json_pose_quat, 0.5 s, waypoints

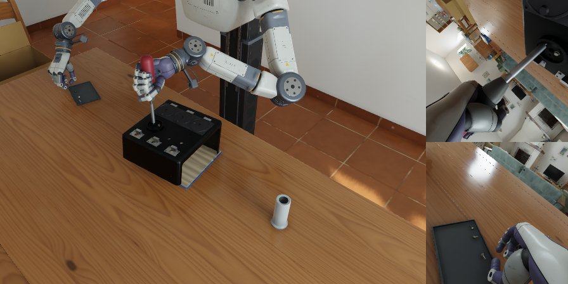R 537 -375 786, -3 18 -98, 92 39 4, 3, tips 18 34 106, 18 60 108, 6 43 74, -10 40 66, -21 39 59. L 592 204 1037, 86 50 -5, -48 85 20, 0, tips 36 -60 105, 20 -34 73, 5 -35 74, -9 -28 70, -21 -27 69. Base. Camera 1078 919 1611, -55 -50 -66, -67 74 0
{"right": {"position": [0.537, -0.375, 0.786], "rotation": [0.061, -0.550, -0.830, -0.065], "gripper": 0.003, "thumb": [0.018, 0.034, 0.106], "index": [0.018, 0.060, 0.108], "middle": [0.006, 0.043, 0.074], "ring": [-0.010, 0.040, 0.066], "little": [-0.021, 0.039, 0.059]}, "left": {"position": [0.592, 0.204, 1.037], "rotation": [0.642, -0.115, 0.717, 0.246], "gripper": 0.000, "thumb": [0.036, -0.060, 0.105], "index": [0.020, -0.034, 0.073], "middle": [0.005, -0.035, 0.074], "ring": [-0.009, -0.028, 0.070], "little": [-0.021, -0.027, 0.069]}, "base": [0.000, 0.000, 0.000]}

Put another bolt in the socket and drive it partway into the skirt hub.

{"right": {"rotation": [0.061, -0.550, -0.831, -0.065], "thumb": [0.018, 0.033, 0.106], "ring": [-0.010, 0.041, 0.065]}, "left": {"position": [0.594, 0.206, 1.038], "rotation": [0.640, -0.115, 0.720, 0.244], "thumb": [0.034, -0.071, 0.097], "index": [0.021, -0.043, 0.057], "middle": [0.006, -0.043, 0.051], "ring": [-0.010, -0.041, 0.048], "little": [-0.023, -0.041, 0.048]}}
